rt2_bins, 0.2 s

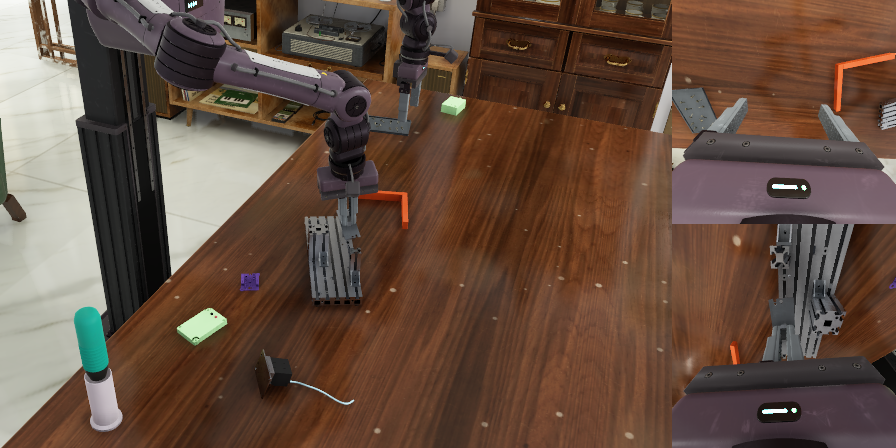R 527 -134 110, 1 17 -98, -85 -52 -10, 7. L 524 297 175, 0 -3 -100, 2 -100 3, 102. Base. Camera 903 -1281 873, -28 79 -54, 93 36 4

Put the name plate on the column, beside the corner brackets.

0 131 120 108 103 130 113 255 129 131 128 132 128 123 19 128 128 128
